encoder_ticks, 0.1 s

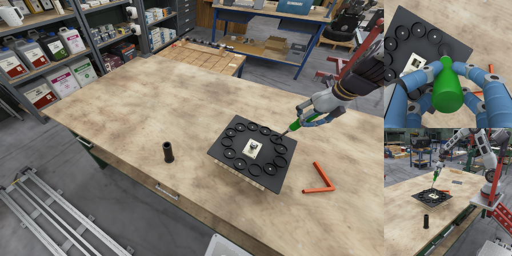R joints -4 26 111 17 33 55, 806 80 271, 20 17 -97, 44 -89 -7, 11, tips 21 -14 144, 18 13 145, -18 4 141, -18 -5 142. Torso joints 475. Base. Head 30 48. Camera 247 229 684, 58 33 -74, 50 -87 0
2001,2344,3305,2239,2418,2671,11,21,-14,144,18,13,145,-18,4,141,-18,-5,142,475,0,0,2048,2386,2594

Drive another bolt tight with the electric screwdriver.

1986,2355,3277,2192,2445,2727,0,18,12,129,18,-26,118,-18,-25,120,-18,25,119,475,0,0,2048,2386,2594
